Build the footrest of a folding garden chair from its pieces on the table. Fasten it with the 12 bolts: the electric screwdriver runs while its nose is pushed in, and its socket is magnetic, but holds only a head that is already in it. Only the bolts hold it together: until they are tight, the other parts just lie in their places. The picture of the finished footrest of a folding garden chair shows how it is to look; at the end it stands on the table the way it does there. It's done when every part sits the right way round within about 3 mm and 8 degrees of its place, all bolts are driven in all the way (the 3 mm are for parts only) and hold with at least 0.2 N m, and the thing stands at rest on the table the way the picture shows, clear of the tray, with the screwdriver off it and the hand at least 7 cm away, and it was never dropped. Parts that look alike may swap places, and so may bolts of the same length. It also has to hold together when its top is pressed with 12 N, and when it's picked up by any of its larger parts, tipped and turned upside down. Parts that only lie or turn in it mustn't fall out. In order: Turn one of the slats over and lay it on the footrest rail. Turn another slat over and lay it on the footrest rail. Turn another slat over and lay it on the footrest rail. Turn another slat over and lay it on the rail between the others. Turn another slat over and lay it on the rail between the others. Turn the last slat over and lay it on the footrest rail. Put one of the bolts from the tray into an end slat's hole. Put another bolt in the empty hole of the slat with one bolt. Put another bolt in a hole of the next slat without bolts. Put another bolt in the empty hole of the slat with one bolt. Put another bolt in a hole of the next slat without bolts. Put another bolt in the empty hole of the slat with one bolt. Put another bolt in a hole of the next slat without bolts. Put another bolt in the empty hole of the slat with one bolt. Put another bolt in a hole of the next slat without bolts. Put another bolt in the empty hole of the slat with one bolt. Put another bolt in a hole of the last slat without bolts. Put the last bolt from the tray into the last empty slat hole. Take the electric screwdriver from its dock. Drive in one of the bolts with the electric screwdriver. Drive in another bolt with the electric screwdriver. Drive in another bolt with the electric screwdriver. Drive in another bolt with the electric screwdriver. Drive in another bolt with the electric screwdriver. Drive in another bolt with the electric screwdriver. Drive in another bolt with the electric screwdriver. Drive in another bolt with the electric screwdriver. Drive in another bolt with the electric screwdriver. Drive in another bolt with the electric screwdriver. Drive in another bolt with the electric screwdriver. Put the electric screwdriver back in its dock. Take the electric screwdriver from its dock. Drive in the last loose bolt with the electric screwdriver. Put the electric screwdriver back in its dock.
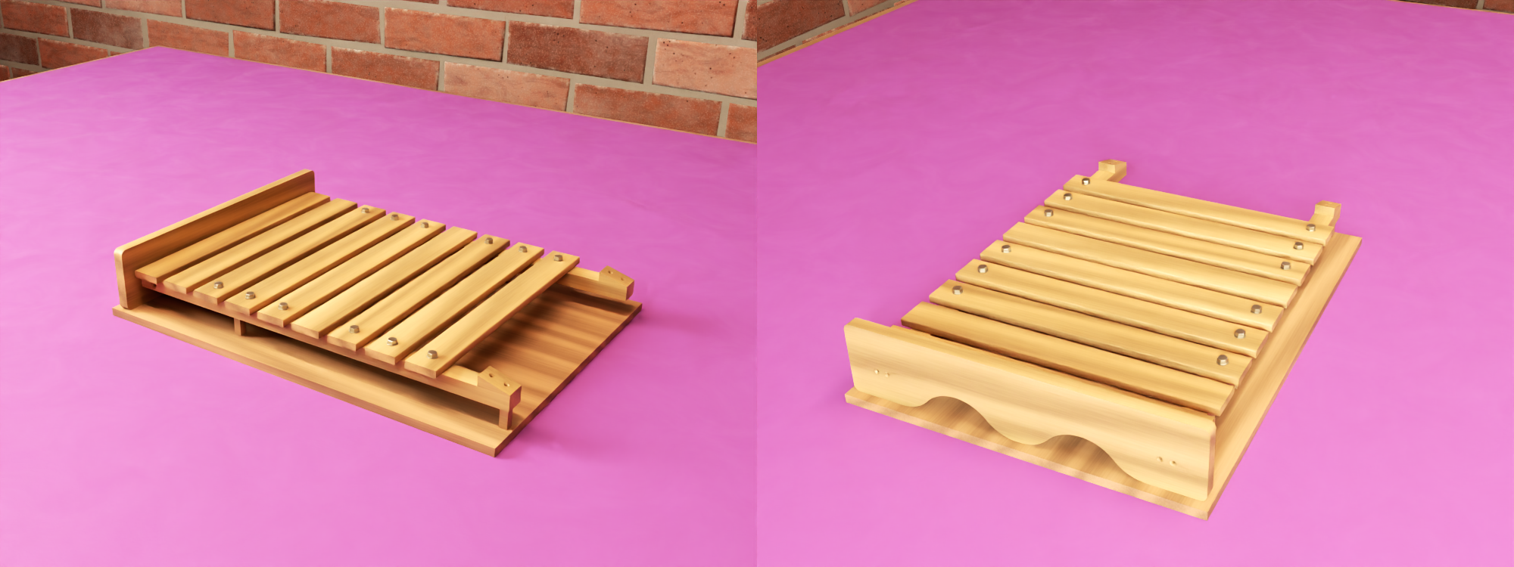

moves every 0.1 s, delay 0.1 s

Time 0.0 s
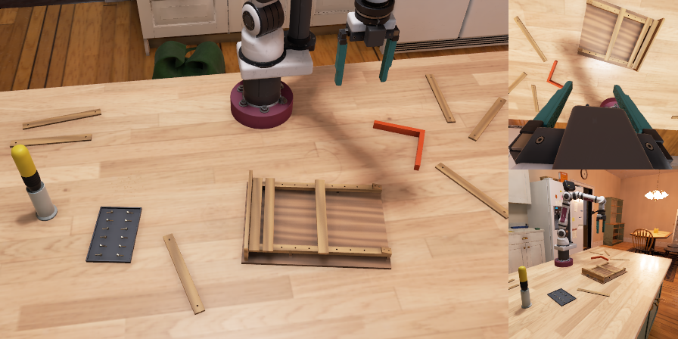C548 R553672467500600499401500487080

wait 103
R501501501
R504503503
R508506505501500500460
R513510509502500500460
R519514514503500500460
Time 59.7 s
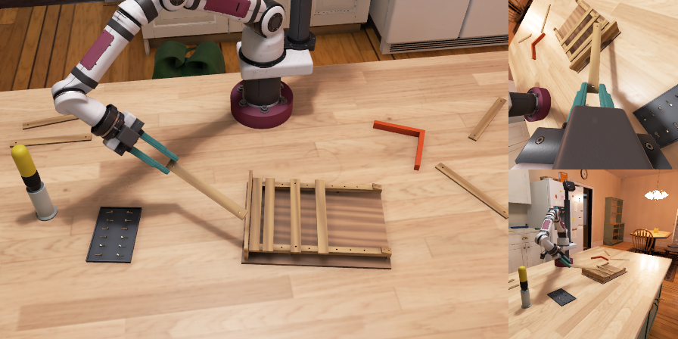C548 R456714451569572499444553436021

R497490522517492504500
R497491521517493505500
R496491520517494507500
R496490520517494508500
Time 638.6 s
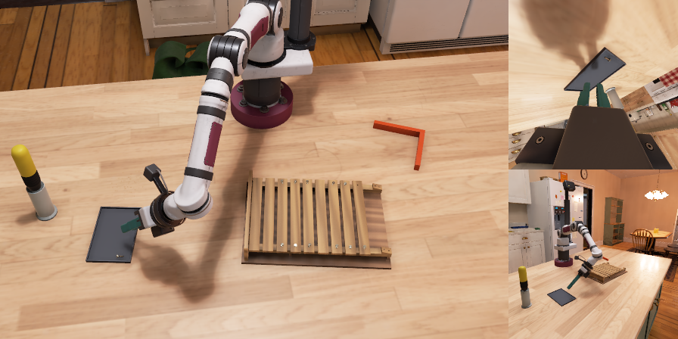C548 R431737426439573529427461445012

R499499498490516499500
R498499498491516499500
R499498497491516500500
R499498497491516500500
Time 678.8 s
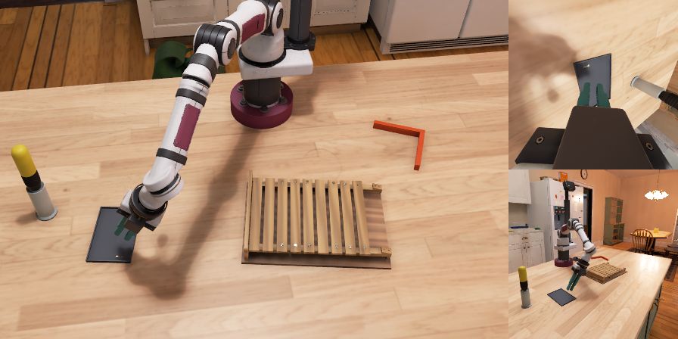C548 R429737421452586517416450518012

R503499504510484501500
R503499504510485502500
R503500503510485502500
R503500502510485501500
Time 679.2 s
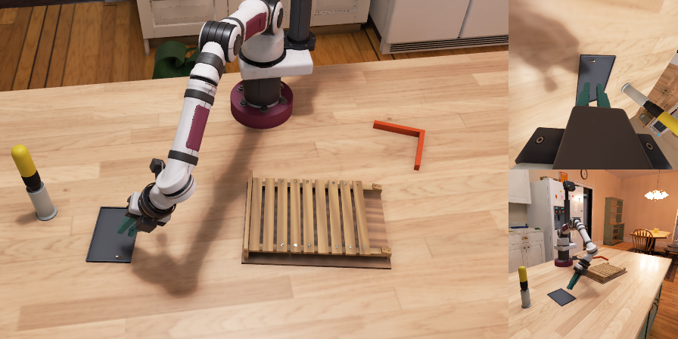C548 R430737423446582518416447489012

R503499503510485501500
R504499504510485501500
R504499503510485501500
R503499503511485501500
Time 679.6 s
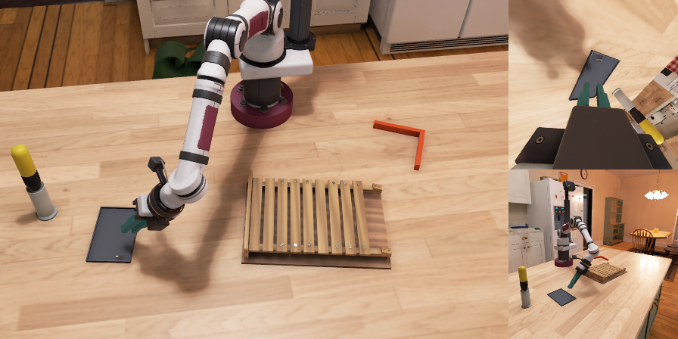C548 R432736424441579517422450462012

R503499503511485502500
R503500503510485502500
R502500503511485501500
R502499504511485501500
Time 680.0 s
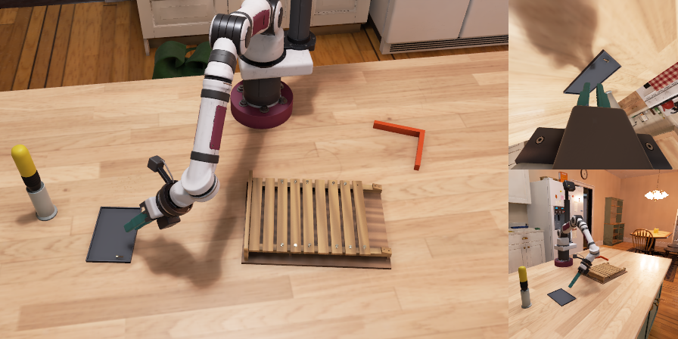C548 R433736425435575515435456438012

R503499504511485501500
R504500503511486501500
R504500503511486502500
R503500503511485502500
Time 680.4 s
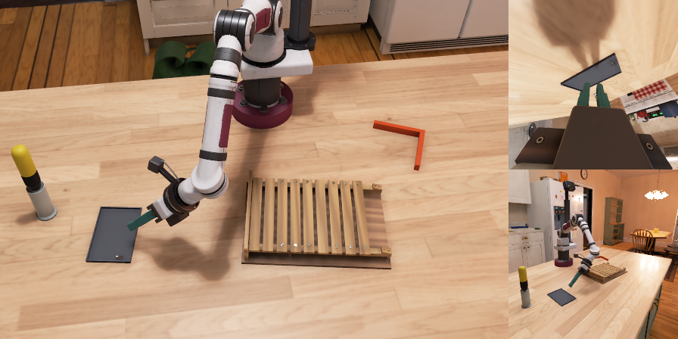C548 R434736426431572512452468418012

R502501503511485501500
R502502503511486501500
R502502503511486502500
R502503502511486502500
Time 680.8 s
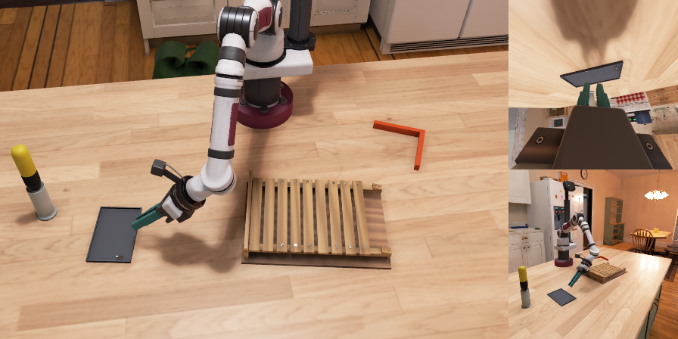C548 R435737428427568508473482406012

R501504502510488501500
R499504502509489501500
R498505502507491501500
R498506501505493501500
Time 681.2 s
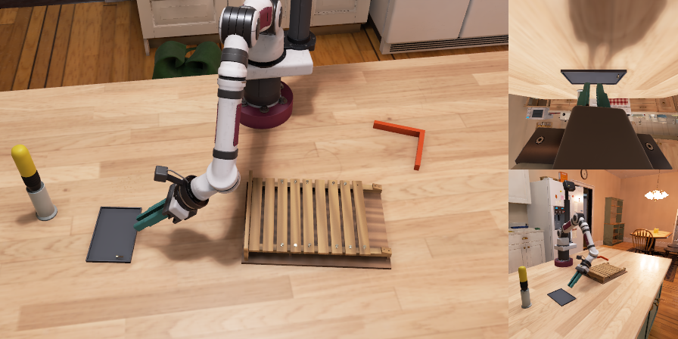C548 R435738429425566504491496401012

R498506500504495501500
R498505500
R499503500
R500501500500500500500
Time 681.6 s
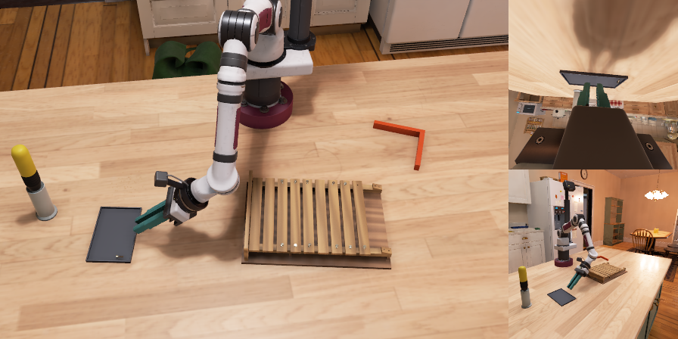C548 R435741429424565503497500400012

hold
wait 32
R499500499500501500500
R498499498499502500500
R497498497497505500500
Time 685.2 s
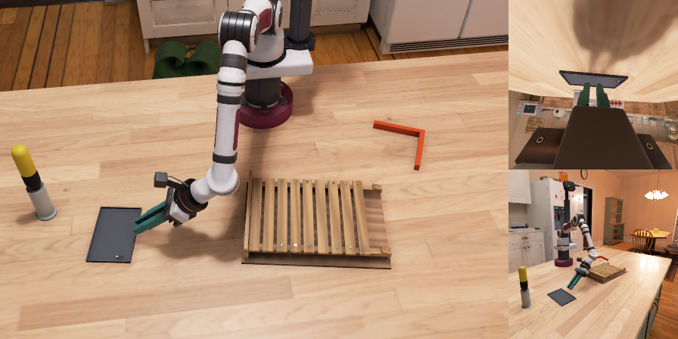C548 R434741428424565504496500400012

R497498497495508500500
R497498498494511499500
R497497498492513499500
R498497498491514500500
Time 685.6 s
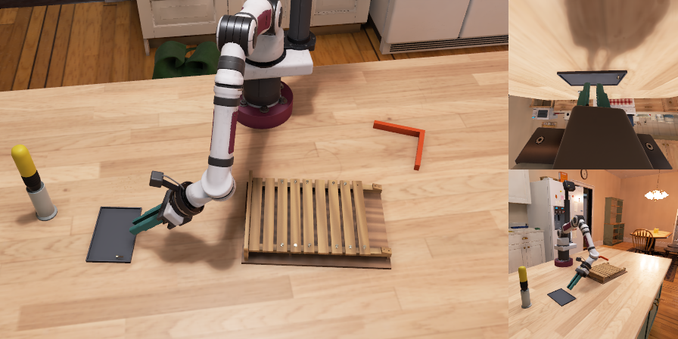C548 R433740427425566509482493402012

R498498497491515500500
R498498498491515500500
R498498498491515500500
R498498498491516499500
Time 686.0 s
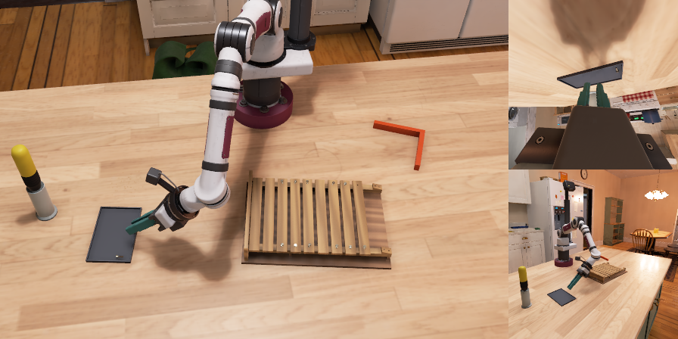C548 R432739427428568516460480410012

R498499498491516499500
R499499499491515500500
R499498498491515500500
R498498498491516500500
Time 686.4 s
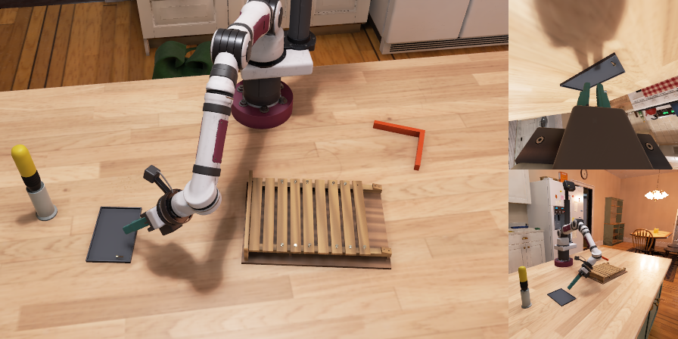C548 R431738426434571523440468426012

R498498498491516500500
R498498498491515500500
R499499498491515499500
R499499497491515499500
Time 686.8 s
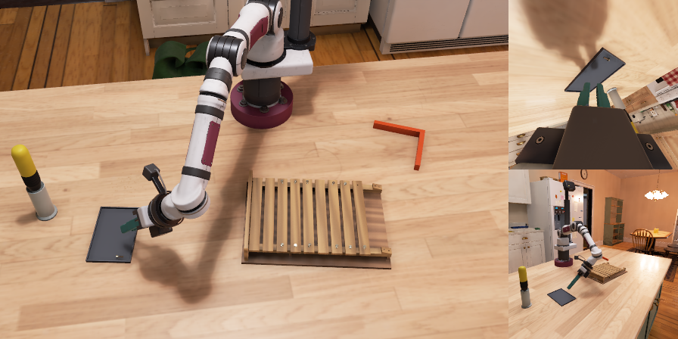C548 R431737425440575529425460448012

R498499497491516500500
R498499498490516500500
R499498497490515500500
R499498497491515500500
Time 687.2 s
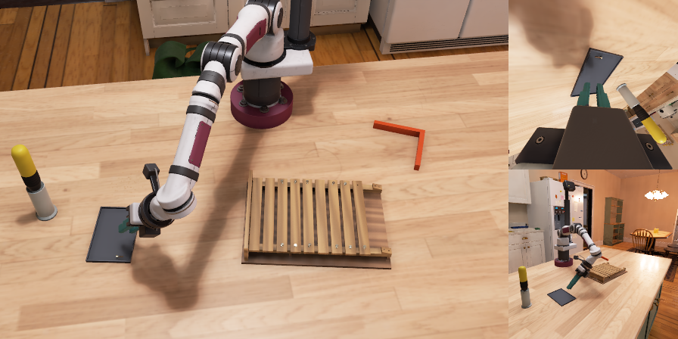C548 R430736424448579531415454473012

R498498497491516499500
R499498497491516499500
R499499497491515500500
R498499497491515500500
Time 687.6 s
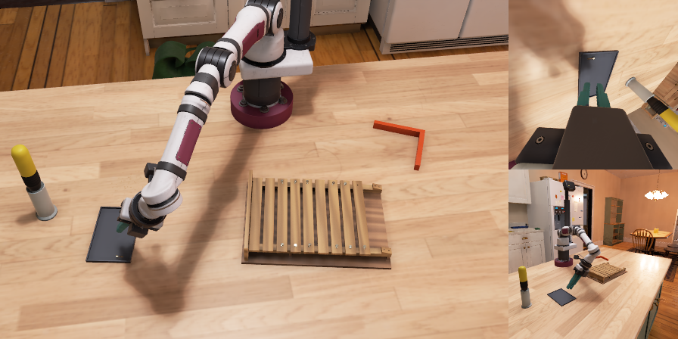C548 R430736423456584531412453501012

R498498496491516499500
R499499496491516499500
R498499496491515500500
R498498496491515500500
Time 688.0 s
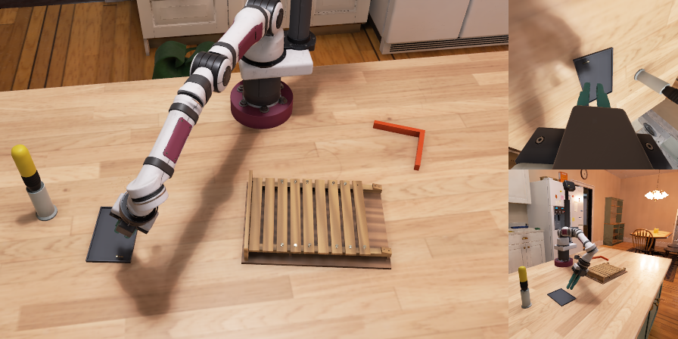C548 R429735421464588529415456528012

R498499496491515500500
R499499496490516499500
R498498496490516499500
R498498496491515500500
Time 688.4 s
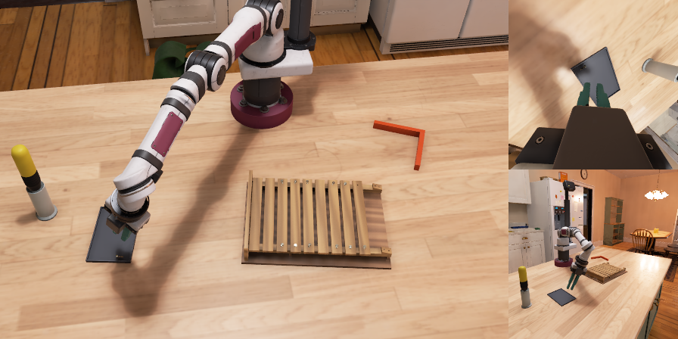C548 R428735420470592524425462554012

R499498496491515500500
R499498496491516499500
R498498496491516499500
R498499495491515500500
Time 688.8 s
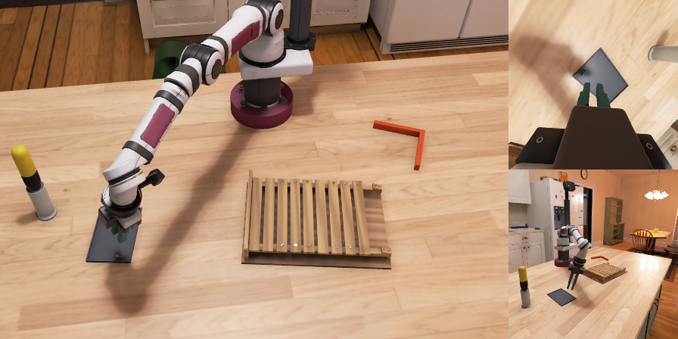C548 R428734418476595518440471575012

R498500495490515500500
R497500495490516499500
R498501495491516499500
R498502495491515500500
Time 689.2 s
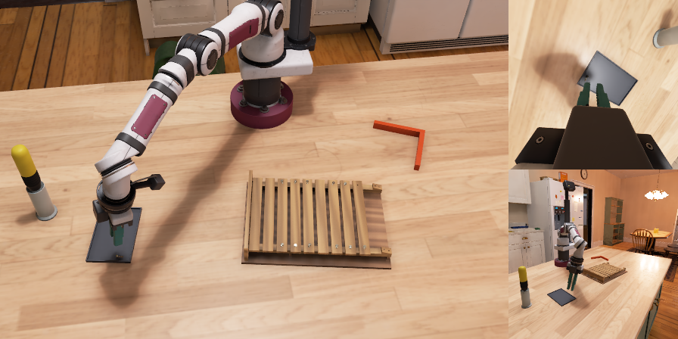C548 R427734416480597509460483590012

R498503496491514500500
R499503497492512499500
R499504498494510499500
R499505498495509500500
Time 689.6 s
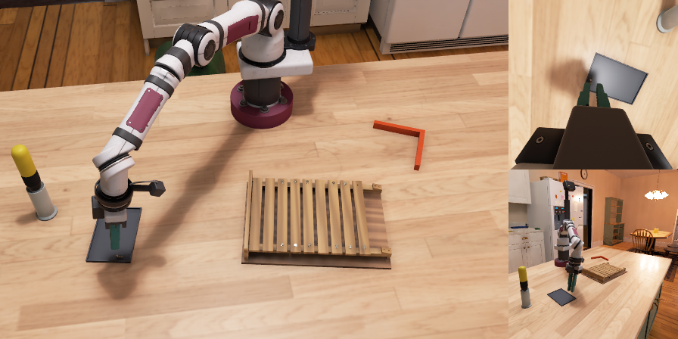C548 R426735414481598501479495598012

R499505499496507500500
R500505499497504500500
R499504499
R499503500
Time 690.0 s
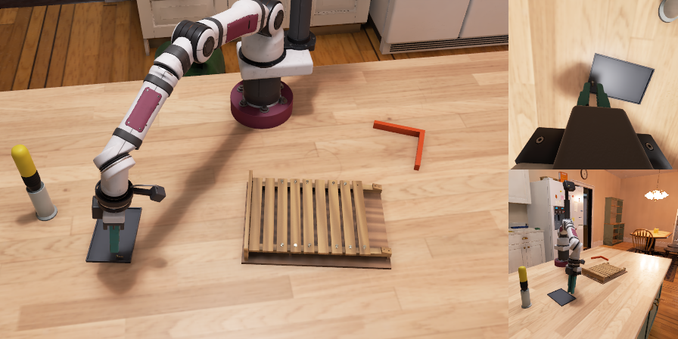C548 R426738414481598498488500599012

hold
hold
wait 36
R500502500
R499506500
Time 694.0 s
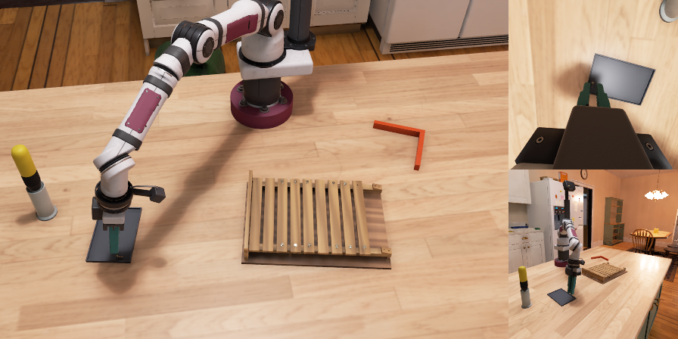C548 R426738414481598498488500599012

R497511499500499499500
R497515499
R498515500500499500500
R498512500
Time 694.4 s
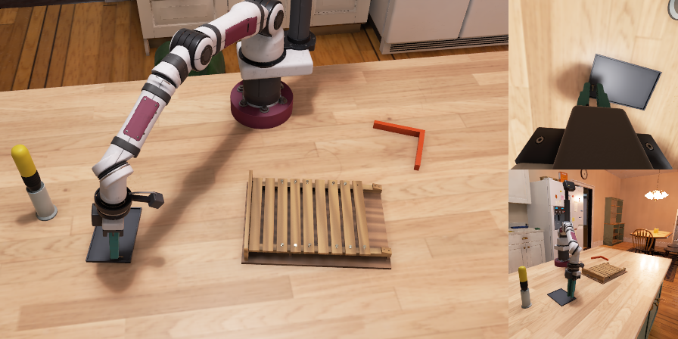C548 R425743414482598498487500599012

R499509500
R500506499500500500497
R500503500
hold
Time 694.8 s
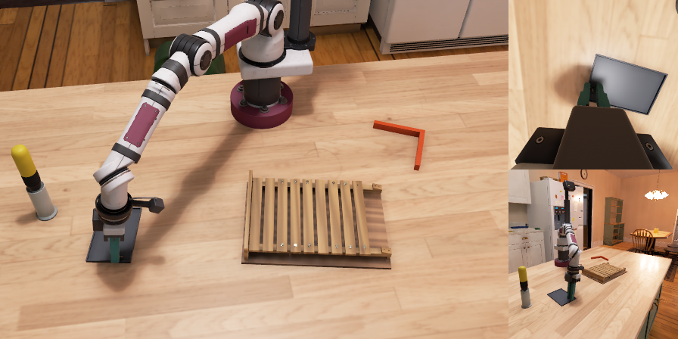C548 R424747413482598498486499599009

R500502500500500500497
hold
R500503501500500500497
hold
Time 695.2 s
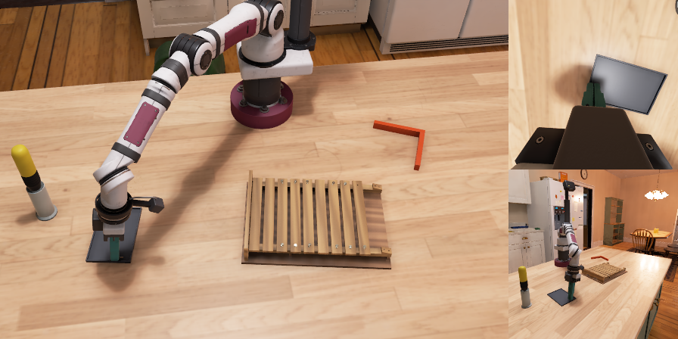C548 R424746413482598498486500599000

hold
hold
hold
hold
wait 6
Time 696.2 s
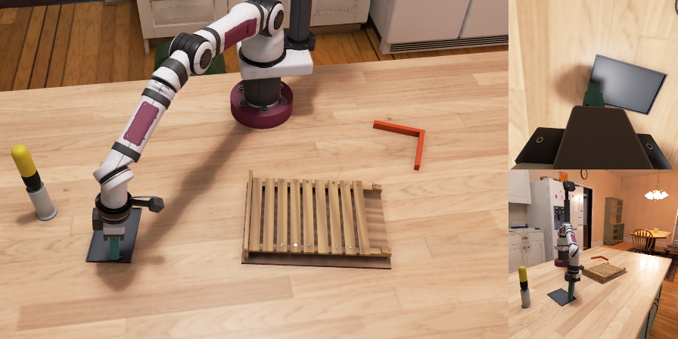C548 R424746413482598497486500599000

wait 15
R500500501
R500496501500499500500
R500493500502496501500
R500492501504493502514
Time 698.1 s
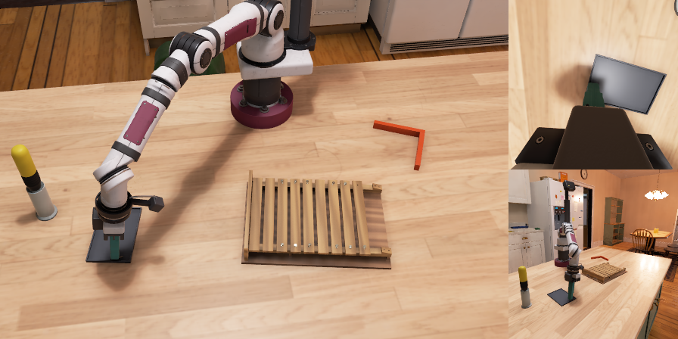C548 R424745414482598497485500599000

R500492502505490503512
R500492502506487503500
R501493502508485503500
R501494503508484504500
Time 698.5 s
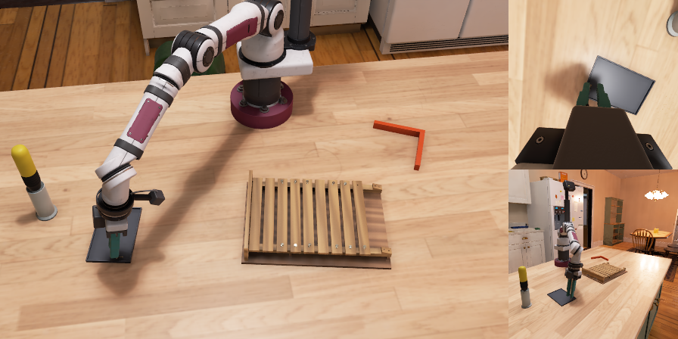C548 R424742414478598501471492595012

R502495504508484504500
R503496504508484503500
R503497504509484503500
R502497504509484503500
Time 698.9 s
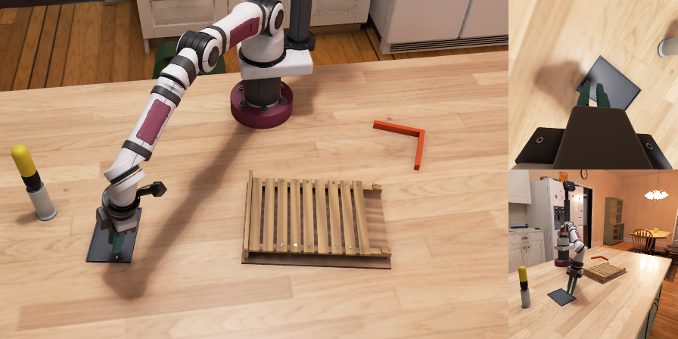C548 R425740416472596507450479584012

R503498504509485503500
R503499504509484503500
R503499504508484503500
R503499504508484502500
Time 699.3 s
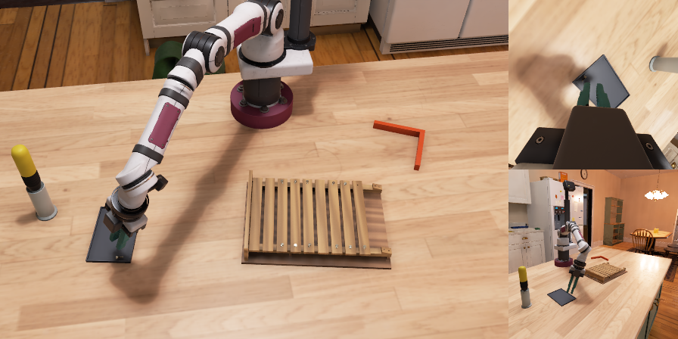C548 R426739417465593512432466565012

R503499504509485502500
R503500504510485502500
R503500505510484502500
R503499505509484502500
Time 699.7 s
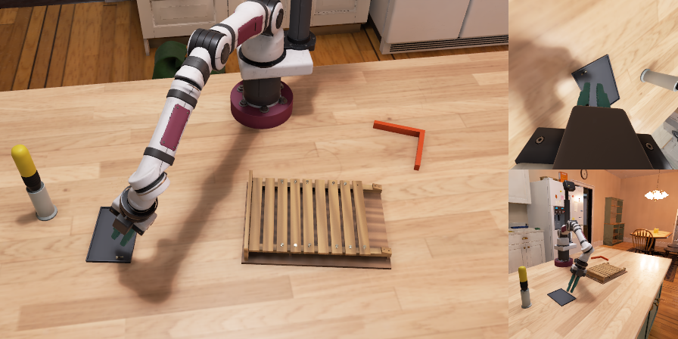C548 R427738419459590515420457542012

R503499504509485502500
R503499504509485502500
R504500504510484502500
R504499504510484502500
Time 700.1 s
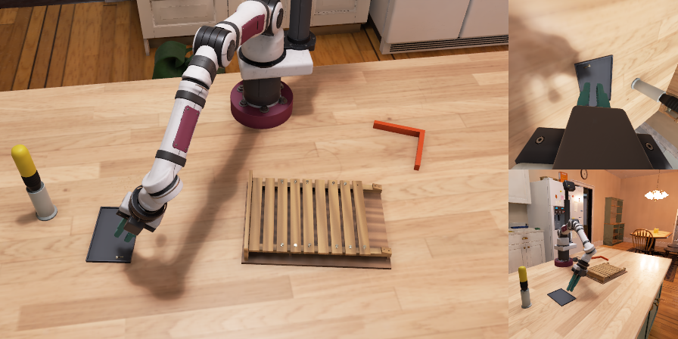C548 R429738421453587517415450516012

R503499504510485502500
R502499504510485501500
R503500503510485501500
R503500503510485501500
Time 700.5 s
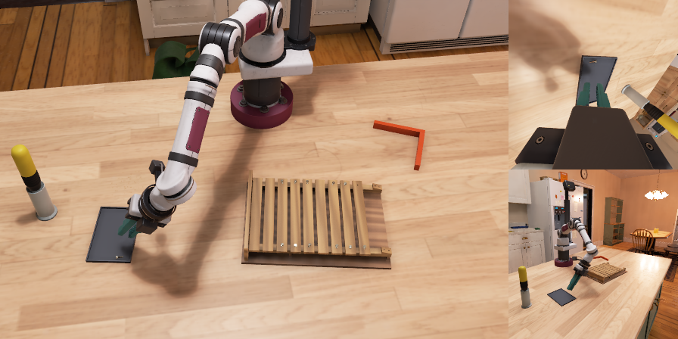C548 R430738422447583518415448487012

R503499503510485502500
R503499503510485502500
R503499504510485501500
R503499504510486501500
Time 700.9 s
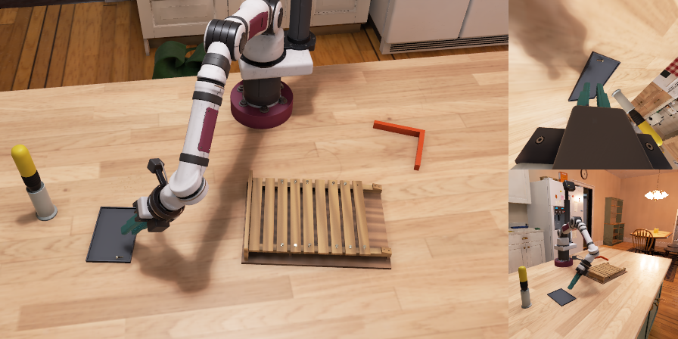C548 R431737424441579517423450460012

R503499504510486502500
R503499503511485502500
R504500503511485501500
R504500504511486501500
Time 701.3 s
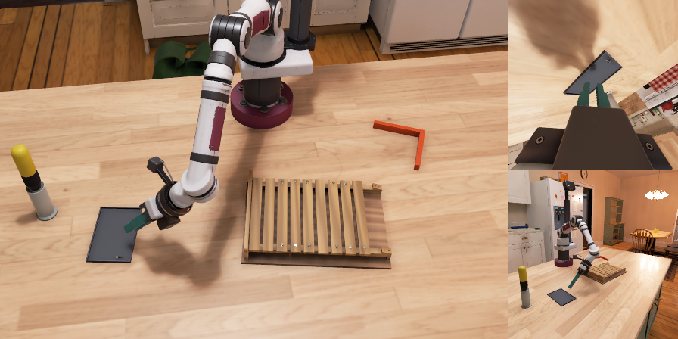C548 R433737425435575515436457437012

R503499504511486501500
R502499503511485502500
R503500503511485502500
R503501503511486501500
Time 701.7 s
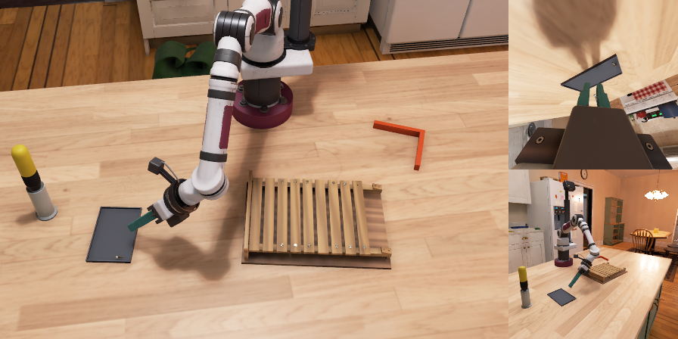C548 R434737427431571512453468418012

R502502503511486501500
R502502503511486502500
R502502502510486502500
R501503501510487501500
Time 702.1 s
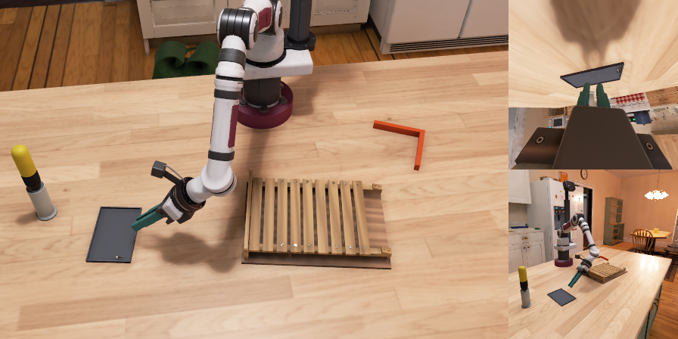C548 R435737428427568508473483405012

R500504501509489501500
R499504501508490502500
R498505501506492501500
R498506500505494501500
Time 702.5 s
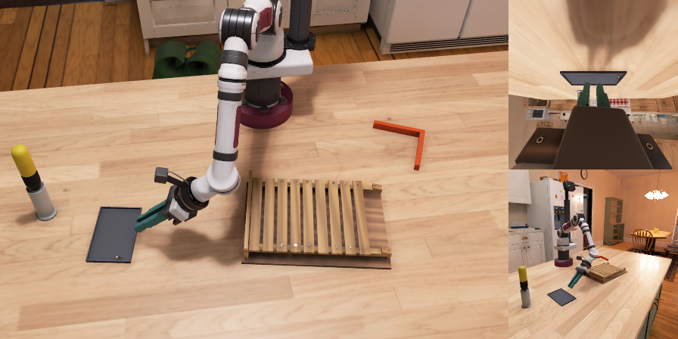C548 R435739428425566504491496400012

R498506500503496501500
R498505500501498500500
R499503501
hold
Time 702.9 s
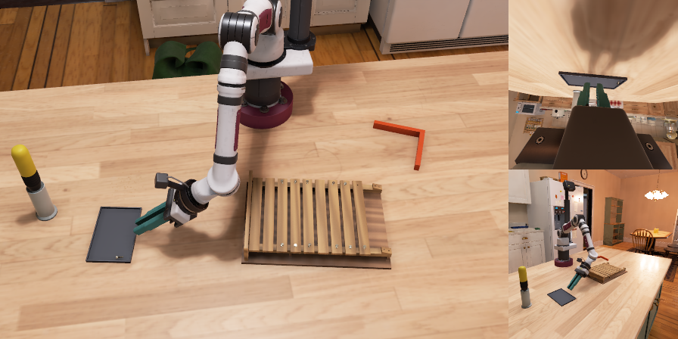C548 R434741428424565502497501400012

R500500500
hold
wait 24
R499499499500501500500
R498499499499503500500
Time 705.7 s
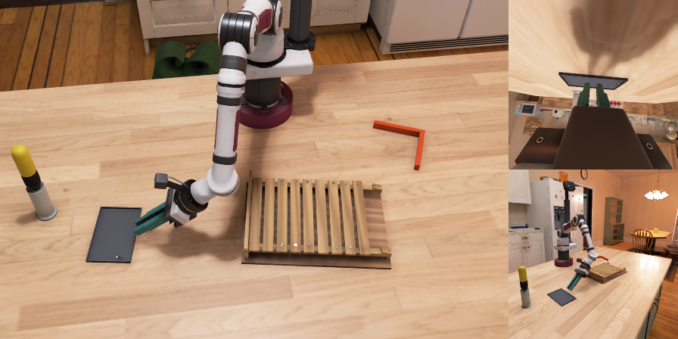C548 R434742428424565503497501400012

R497498498497506500500
R497497497495508500500
R497498498493510499500
R497498498492513499500
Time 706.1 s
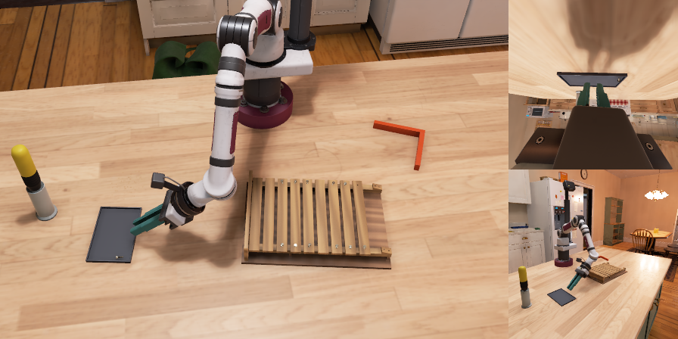C548 R433741428425565506487495401012

R498498498492515499500
R498498498491515499500
R498498498491516499500
R498498498491516499500
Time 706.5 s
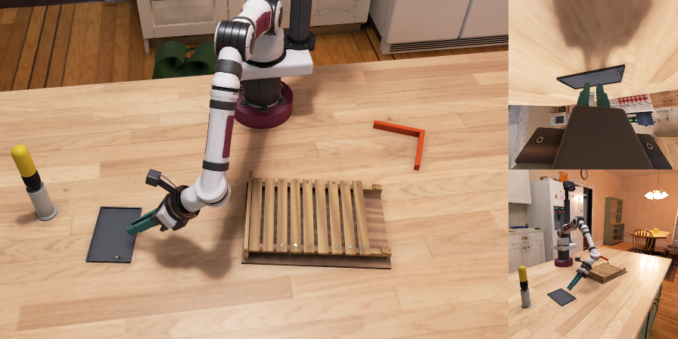C548 R432740427428568514465483408012

R499498498491515499500
R499498497491515499500
R499498497490516499500
R499498498490516499500
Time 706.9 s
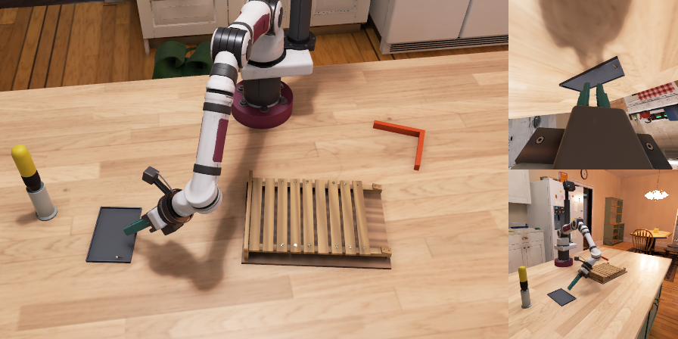C548 R432739426434572522444472422012

R498498498491516499500
R498498498491516499500
R499498498491515500500
R499498498491515500500
